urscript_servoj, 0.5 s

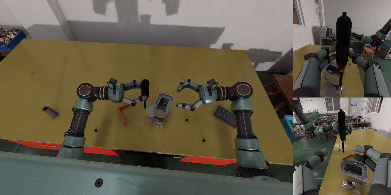R joints 8 18 100 101 -93 18, 440 -100 335, -6 99 -15, 100 6 -1, 60, tips 0 -44 144, 12 33 133, -12 34 135. L joints 0 10 107 98 -82 17, 433 48 344, 9 -100 0, -100 -9 1, 26, tips 0 22 145, 12 -21 146, -12 -21 146. Torso joints 811. Base. Camera 123 6 799, 54 5 -84, 10 -100 0
servoj([0.1423, 0.3210, 1.7452, 1.7583, -1.6243, 0.3164]) # right
rq_move(133) # right
set_thumb([0.000, -0.044, 0.144]) # right
set_index([0.012, 0.033, 0.133]) # right
set_middle([-0.012, 0.034, 0.135]) # right
servoj([-0.0040, 0.1729, 1.8652, 1.7102, -1.4318, 0.2965]) # left
rq_move(202) # left
set_thumb([0.000, 0.022, 0.145]) # left
set_index([0.012, -0.021, 0.146]) # left
set_middle([-0.012, -0.021, 0.146]) # left
set_torso([0.811])
set_base([0.000, 0.000, 0.0000])

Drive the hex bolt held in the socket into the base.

servoj([0.1472, 0.1920, 1.7184, 1.7934, -1.6399, 0.2859]) # right
rq_move(154) # right
set_thumb([0.000, -0.034, 0.131]) # right
set_index([0.012, 0.032, 0.131]) # right
set_middle([-0.012, 0.032, 0.131]) # right
servoj([0.0733, -0.0944, 1.7699, 1.4971, -1.6132, 0.2600]) # left
rq_move(232) # left
set_thumb([0.000, -0.001, 0.136]) # left
set_index([0.012, -0.001, 0.139]) # left
set_middle([-0.012, -0.001, 0.139]) # left
set_base([0.000, 0.000, -0.0001])
